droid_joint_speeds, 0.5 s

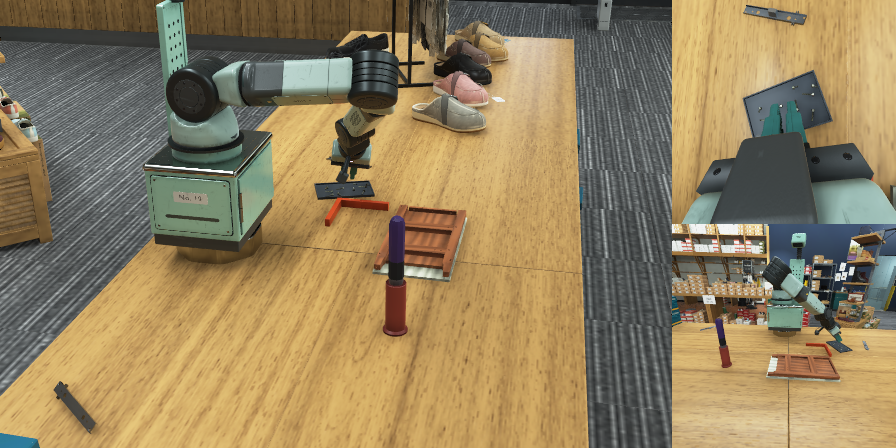R joints 6 80 55 123 -124 16 38, 226 351 61, -21 62 -76, 97 19 -12, 11. Camera 688 -1697 901, -21 88 -43, 97 23 -1

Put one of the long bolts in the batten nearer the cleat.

[0.14, 0.32, 0.04, -0.09, -0.38, 0.00, -0.15, 0.88]
